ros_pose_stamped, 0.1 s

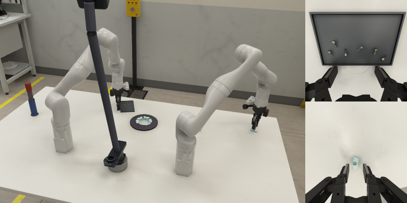R 509 -699 48, 0 0 -100, 93 -38 0, 34. L 559 199 13, 0 1 -100, -93 -36 0, 85. Camera -1001 -411 991, 85 20 -49, 24 -97 2
right_pose: {position: {x: 0.5089, y: -0.6994, z: 0.0475}, orientation: {x: -0.829, y: -0.559, z: -0.001, w: 0.001}}
right_gripper: {position: 0.0343}
left_pose: {position: {x: 0.5590, y: 0.1986, z: 0.0125}, orientation: {x: -0.825, y: 0.565, z: 0.002, w: 0.002}}
left_gripper: {position: 0.0851}

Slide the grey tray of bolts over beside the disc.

left_pose: {position: {x: 0.5600, y: 0.1928, z: 0.0120}, orientation: {x: -0.823, y: 0.569, z: 0.000, w: -0.001}}
left_gripper: {position: 0.0854}
